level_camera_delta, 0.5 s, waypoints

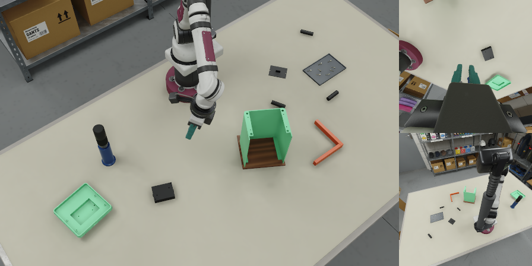R -22 1152 745, -22 97 7, -29 1 -96, 16. Camera 2135, 0 84 54, 100 0 0

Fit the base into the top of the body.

R336573422499529501500
